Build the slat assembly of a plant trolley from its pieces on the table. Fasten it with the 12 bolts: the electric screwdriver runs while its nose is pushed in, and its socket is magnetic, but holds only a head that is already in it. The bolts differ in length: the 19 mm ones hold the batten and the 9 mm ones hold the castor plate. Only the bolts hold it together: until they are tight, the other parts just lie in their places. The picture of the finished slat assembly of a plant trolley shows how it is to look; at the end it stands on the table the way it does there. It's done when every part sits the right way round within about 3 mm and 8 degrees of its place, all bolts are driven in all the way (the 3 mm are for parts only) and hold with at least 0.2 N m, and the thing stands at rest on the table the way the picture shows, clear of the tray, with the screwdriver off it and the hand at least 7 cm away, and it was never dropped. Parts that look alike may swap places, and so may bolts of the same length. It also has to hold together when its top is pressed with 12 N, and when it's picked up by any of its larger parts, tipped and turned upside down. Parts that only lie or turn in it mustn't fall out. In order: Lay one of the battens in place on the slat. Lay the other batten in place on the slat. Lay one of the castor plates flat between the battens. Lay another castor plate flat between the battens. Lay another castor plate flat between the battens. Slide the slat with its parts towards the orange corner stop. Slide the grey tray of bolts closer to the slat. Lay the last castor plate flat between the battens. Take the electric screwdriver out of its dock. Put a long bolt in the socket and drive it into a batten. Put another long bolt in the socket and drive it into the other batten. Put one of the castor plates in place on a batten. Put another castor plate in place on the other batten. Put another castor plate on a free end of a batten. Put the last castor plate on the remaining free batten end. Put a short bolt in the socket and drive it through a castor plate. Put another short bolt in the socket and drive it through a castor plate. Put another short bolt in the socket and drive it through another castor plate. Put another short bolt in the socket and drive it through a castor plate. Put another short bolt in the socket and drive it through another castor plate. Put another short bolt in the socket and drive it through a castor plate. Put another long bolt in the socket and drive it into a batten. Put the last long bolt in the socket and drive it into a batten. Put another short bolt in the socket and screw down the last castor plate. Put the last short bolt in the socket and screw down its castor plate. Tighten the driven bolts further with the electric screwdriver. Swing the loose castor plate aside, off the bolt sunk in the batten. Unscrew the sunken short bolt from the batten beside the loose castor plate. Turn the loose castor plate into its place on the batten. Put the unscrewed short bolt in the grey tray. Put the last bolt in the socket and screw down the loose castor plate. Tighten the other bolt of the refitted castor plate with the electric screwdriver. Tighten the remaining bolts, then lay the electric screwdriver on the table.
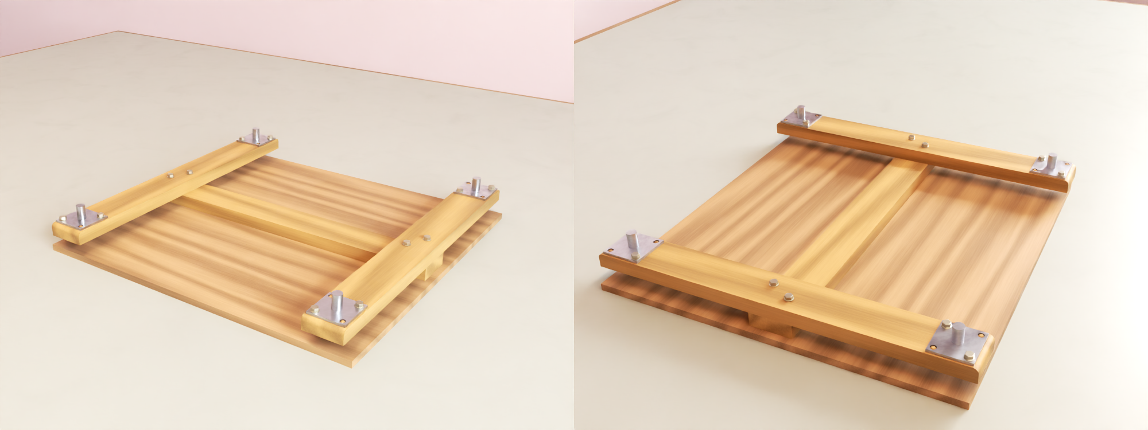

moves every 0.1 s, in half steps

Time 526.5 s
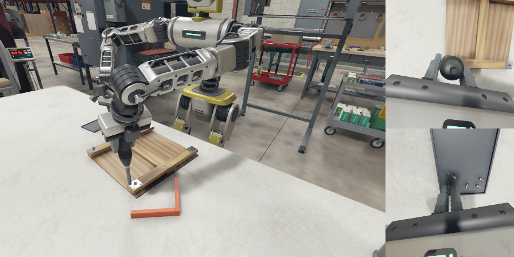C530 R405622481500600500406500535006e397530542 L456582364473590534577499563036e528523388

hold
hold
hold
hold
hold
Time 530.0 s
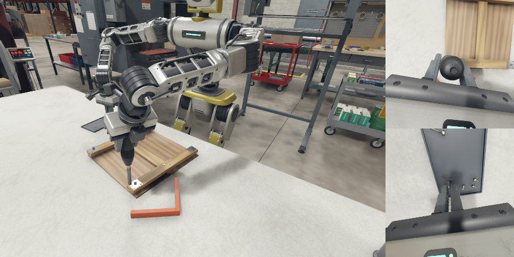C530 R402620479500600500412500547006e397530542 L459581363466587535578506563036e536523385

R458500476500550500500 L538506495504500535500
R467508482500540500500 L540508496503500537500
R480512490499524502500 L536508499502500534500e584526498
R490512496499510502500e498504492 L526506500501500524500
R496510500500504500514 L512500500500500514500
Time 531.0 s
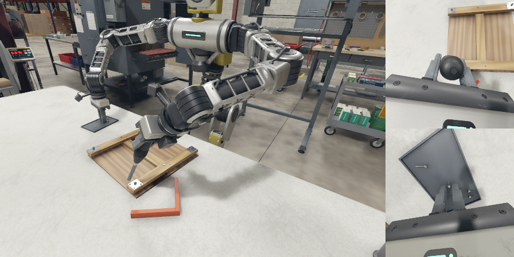C530 R394622475499600500430499571012e396532538 L469578363440571537572528563036e561528382

L490456524500508500500
R502496501 L482460545498514499500
R500492500 L474464561498520499500e483478497
R498486499 L469468573498524499500
R495486497500500500503 L466470578498526499500
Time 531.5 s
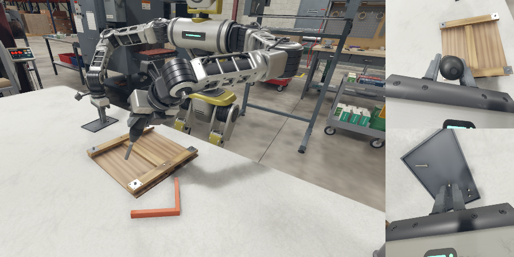C530 R394620475499600500430499571012e396531538 L464568375447572544581528552036e558523382

R488488488 L465470579498526499500
R483494482501502498495 L464468581498526499500
R484496483 L463470583499526497500e451480503
R487498490500500500500 L461472582499526497500
L462472580498526499500
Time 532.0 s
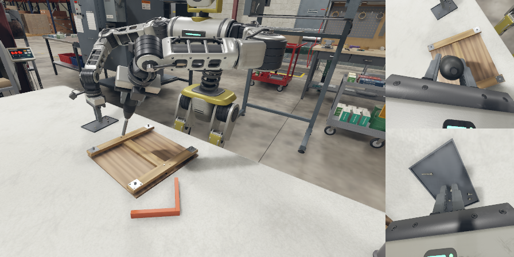C530 R391618472500600500430500571010e396531535 L454560397461574555592526530036e546519382

L467474576500526500500
L470474568500522500500e450484512
Re501502503 L475478555498518499500
L483484539498512499500e471488508
L492494524500506500500
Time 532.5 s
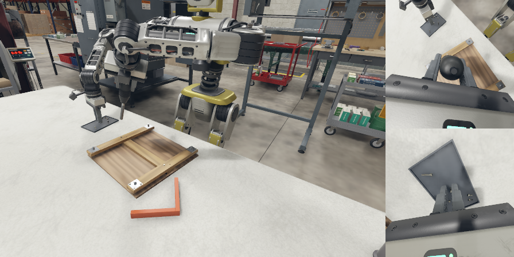C530 R391619472500600501430500571010e396531535 L447556414472575560596525513036e534517385

L496490510
L501500503500502500500
hold
L500498500
hold
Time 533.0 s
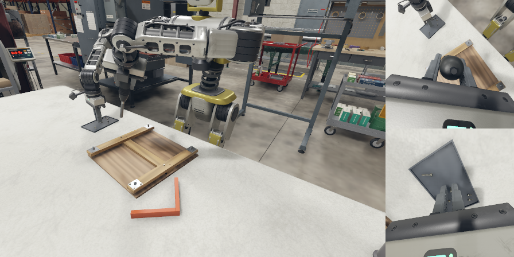C530 R391619472500600500430500571010e396530535 L446555415473575560596526511036e533516386

hold
hold
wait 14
R498506499500506500500
R498512499500510500500
R498516499
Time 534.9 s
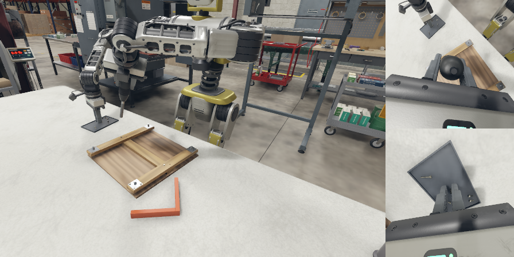C530 R391620471500600501433500574010e396531535 L446555415473575560596526511036e533516386

R500514500
hold
R499504502
hold
R500502500
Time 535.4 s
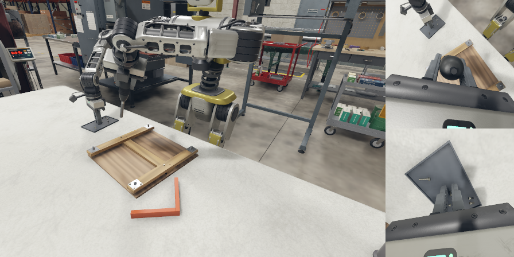C530 R390622472500600500433500574010e396532534 L446555415473575560596526511036e533516386

R500502500500500500490
hold
hold
hold
hold
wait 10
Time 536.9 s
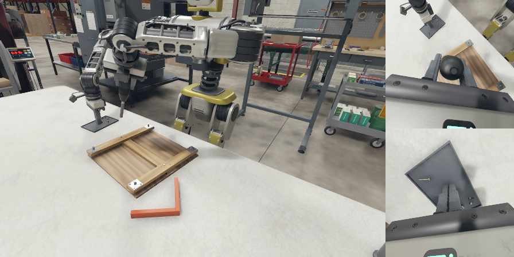C530 R390622471500600500433500574002e396532534 L446555415473575560596526511036e533516386

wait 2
R502496501
R502490501
R502476497498502499500
R505464491498504496500
R515458483495512492500
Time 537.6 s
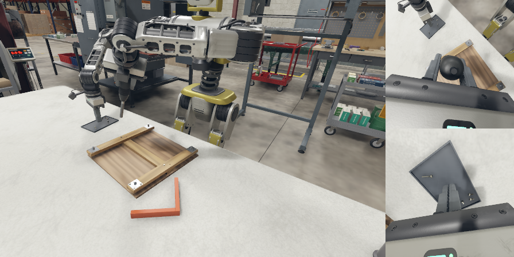C530 R391617471501600500434501575002e396530536 L446555415473575560596526511036e533516386

R526458474492522486500
R537462459489532477500
R549470448487542471500
R556476440488546467500
R558476437488548462500
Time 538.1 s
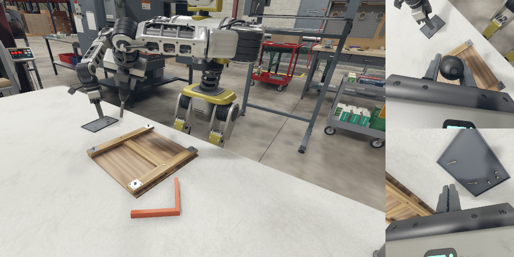C530 R401608460520597487463520591002e395530534 L446555415473575560596526511036e533516386

R555476438491546461500e498506480
R555478438494544461500
R555478438496544457500
R556480440499544457500
R556482440501542456500
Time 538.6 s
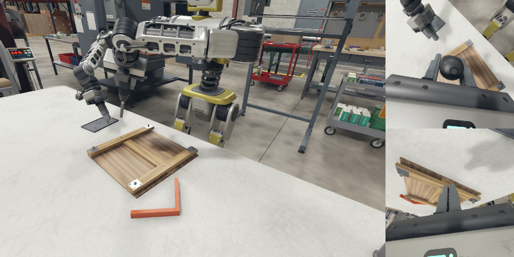C530 R416602443545584468513529595002e395534529 L446555415473575560596526511036e533516386

R556484440503538453500
R554486439504536451500
R554486439506534452500
R551484444507528455500e508526468
R541478453507522462500
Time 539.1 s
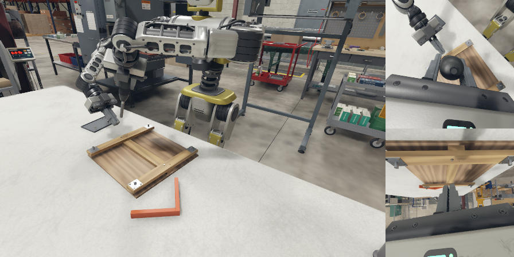C530 R429599428563564455549512586002e397542520 L446555415473575560596526511036e533516386

R529476464504516474500
R521474478502510485500
R516478489
R508484495499502497500
R504490498
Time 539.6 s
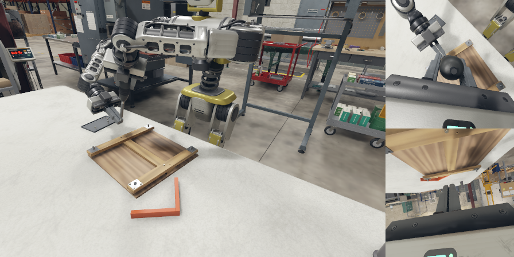C530 R436593421568553450559500581002e398543518 L446555415473575560596526511036e533516386

R500494500500500500500
hold
hold
hold
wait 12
L498502503
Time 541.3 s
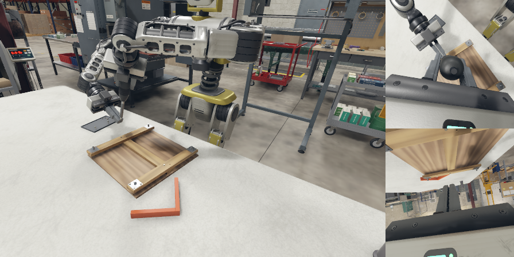C530 R436592421568553450559500581002e398542518 L446555415473575560596526511036e533516386

L495506504
L497508505498500499500
L499506502498498499500
L499502502501492498500
L498500499506484499500
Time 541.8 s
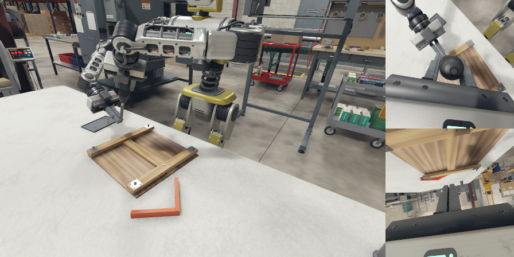C530 R436592421568553450559500581002e398542518 L446556416471575559596525515036e533517386

L498500499510470495500
L498500499512458491500
L497498501514452490500e537490490
L496498500515450491500
L496498500515450491500
